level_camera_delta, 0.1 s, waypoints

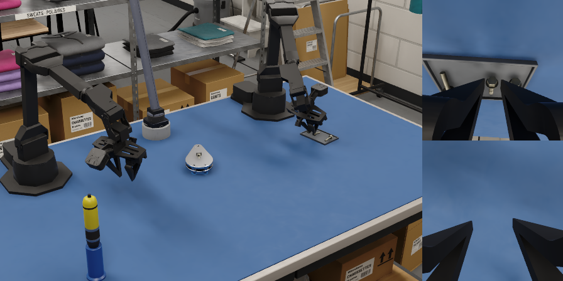R -225 877 1519, 9 98 16, 86 1 -51, 40. L 368 986 2044, 36 87 34, -68 0 74, 16. Camera 1016, 0 45 89, 100 -1 0

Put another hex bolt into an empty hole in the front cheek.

R500500500499500500500 L502508499499500500501
